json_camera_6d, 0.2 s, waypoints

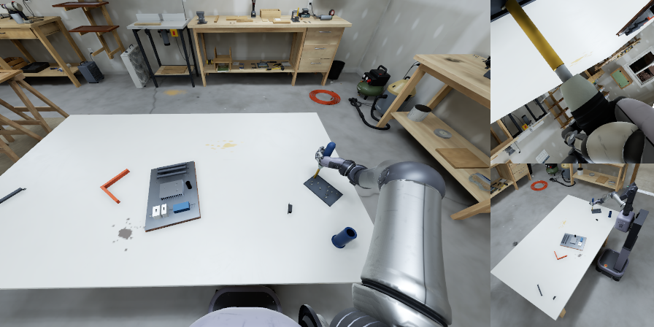R 344 -52 741, 7 -70 71, -98 8 18, 0, tips 14 56 98, 17 60 104, 4 31 101, -10 45 101. Base. Head 0 50. Camera 1432, 0 -65 -76
{"arm": {"position": [0.344, -0.052, 0.741], "rotation": [0.183, 0.708, 0.682, -0.981, 0.081, 0.179], "gripper": 0.000, "thumb": [0.014, 0.056, 0.098], "index": [0.017, 0.060, 0.104], "middle": [0.004, 0.031, 0.101], "ring": [-0.010, 0.045, 0.101]}, "base": [0.000, 0.000, 0.000], "head": [-0.001, 0.866]}

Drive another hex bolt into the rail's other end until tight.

{"arm": {"position": [0.343, -0.059, 0.747], "rotation": [0.184, 0.701, 0.688, -0.982, 0.104, 0.156], "gripper": 0.000, "thumb": [0.017, 0.069, 0.089], "index": [0.018, 0.053, 0.103], "middle": [0.004, 0.028, 0.100], "ring": [-0.010, 0.045, 0.101]}, "base": [0.000, 0.000, 0.000], "head": [0.000, 0.866]}
